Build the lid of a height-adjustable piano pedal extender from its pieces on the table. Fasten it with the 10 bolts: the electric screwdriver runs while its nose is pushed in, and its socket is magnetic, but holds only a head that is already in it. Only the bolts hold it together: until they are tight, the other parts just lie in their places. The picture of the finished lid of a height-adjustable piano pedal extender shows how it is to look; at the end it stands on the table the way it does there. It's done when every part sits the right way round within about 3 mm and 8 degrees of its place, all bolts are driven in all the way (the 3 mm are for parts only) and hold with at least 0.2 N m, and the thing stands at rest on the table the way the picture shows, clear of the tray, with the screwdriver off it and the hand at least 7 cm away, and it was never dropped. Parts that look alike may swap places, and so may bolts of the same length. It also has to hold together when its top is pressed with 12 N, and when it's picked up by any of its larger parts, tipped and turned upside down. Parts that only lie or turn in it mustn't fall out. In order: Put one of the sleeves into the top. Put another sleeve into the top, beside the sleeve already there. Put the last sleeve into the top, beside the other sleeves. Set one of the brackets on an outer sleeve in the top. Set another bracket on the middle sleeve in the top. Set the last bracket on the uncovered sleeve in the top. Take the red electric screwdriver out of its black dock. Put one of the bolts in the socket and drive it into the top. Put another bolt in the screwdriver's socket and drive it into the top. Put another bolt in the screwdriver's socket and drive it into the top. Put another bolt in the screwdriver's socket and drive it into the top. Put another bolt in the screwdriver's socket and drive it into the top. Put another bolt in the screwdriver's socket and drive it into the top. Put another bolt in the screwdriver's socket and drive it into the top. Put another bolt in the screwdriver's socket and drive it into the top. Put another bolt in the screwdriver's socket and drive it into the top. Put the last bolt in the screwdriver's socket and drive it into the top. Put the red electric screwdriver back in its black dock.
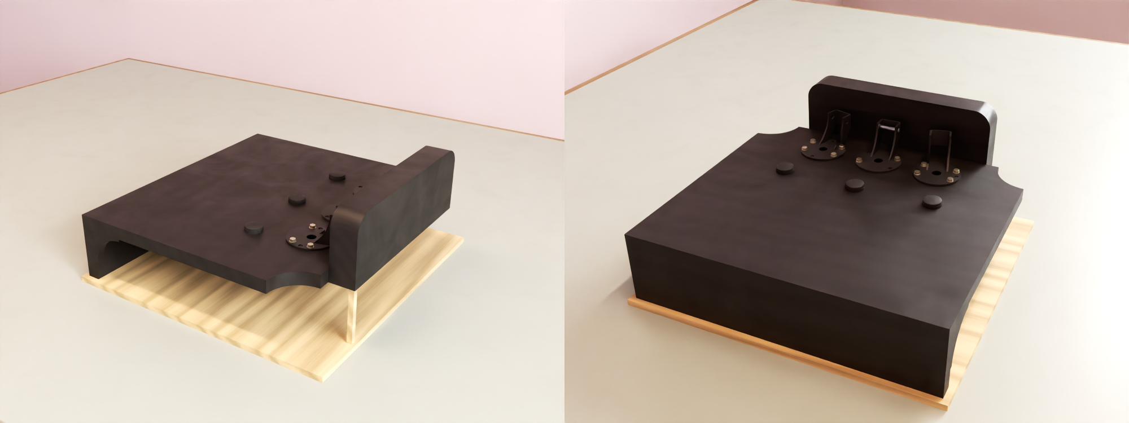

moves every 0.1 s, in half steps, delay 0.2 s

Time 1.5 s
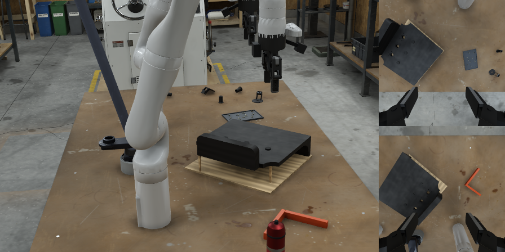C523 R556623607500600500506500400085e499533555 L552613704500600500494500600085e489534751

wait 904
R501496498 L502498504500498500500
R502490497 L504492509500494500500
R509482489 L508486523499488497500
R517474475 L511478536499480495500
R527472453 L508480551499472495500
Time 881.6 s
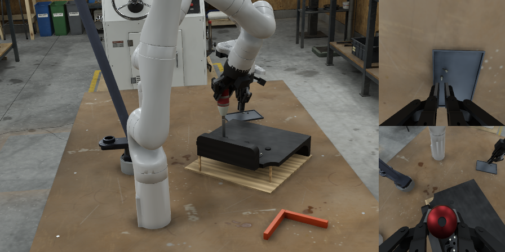C523 R524639642470582548585500553037e489530576 L550697764489599496530500405010e514554777

hold
hold
hold
hold
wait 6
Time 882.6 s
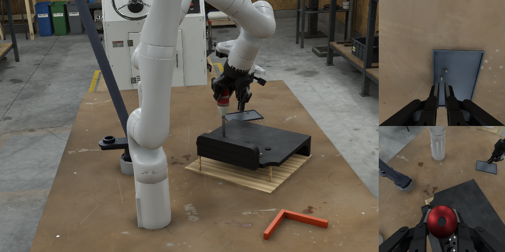C523 R524639642470582548585500553037e489530576 L550697764489599496530500405010e514554777

hold
hold
hold
hold
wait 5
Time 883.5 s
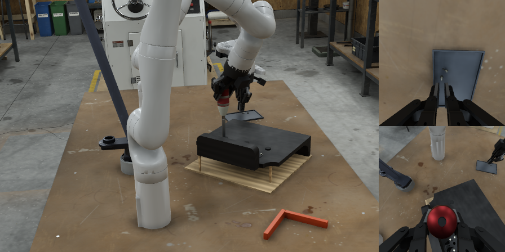C523 R524639642470582548585500553037e489530576 L550697764489599496530500405010e514554777

hold
hold
hold
hold
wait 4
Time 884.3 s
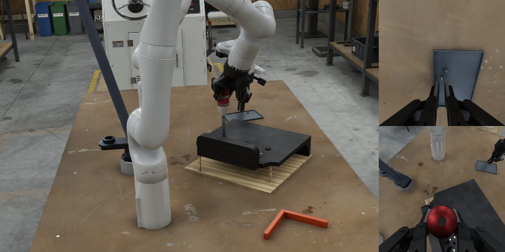C523 R524639642470582548585500553037e489530576 L550697764489599496530500405010e514554777

hold
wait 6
R499500502
hold
R497502501
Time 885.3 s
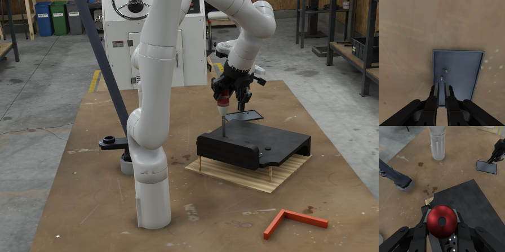C523 R524639642470582548585500553037e489530576 L550697764489599496530500405010e514554777

R497504501
R496504502
R496502502
R497502501
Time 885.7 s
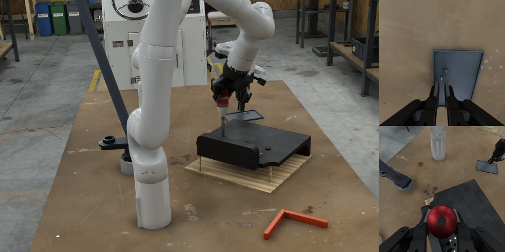C523 R524640642470582548585500553037e489530576 L550697764489599496530500405010e514554777

R498502499
R501502498
R501502498
R501502498
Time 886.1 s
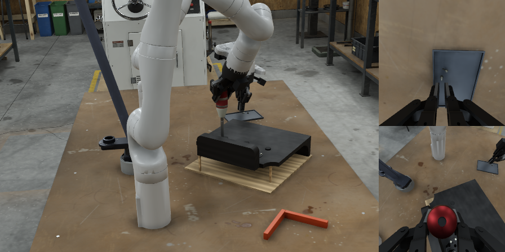C523 R523641642470582548585500553037e489530576 L550697764489599496530500405010e514554777

R500502500
R500502500
R500502500
R499502502
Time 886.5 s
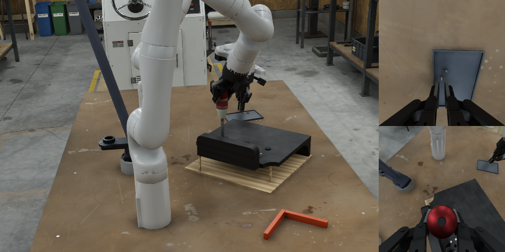C523 R523642642470582548585500553037e490530576 L550697764489599496530500405010e514554777

R501500503
hold
hold
hold
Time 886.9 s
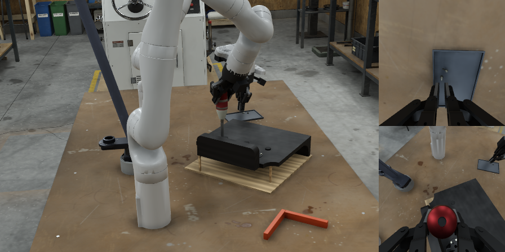C523 R523643642470582548585500553037e490531577 L550697764489599496530500405010e514554777

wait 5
R501500498
R499502497
R499506497
R501508498
R501508498
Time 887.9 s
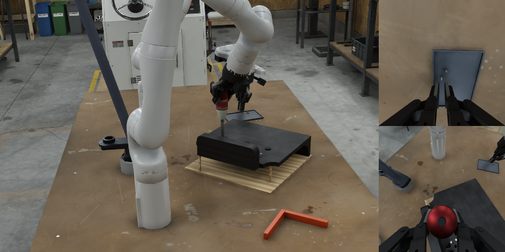C523 R523643642470582548585500553037e490531577 L550697764489599496530500405010e514554777

R501508498
R500508500
R500510500
hold
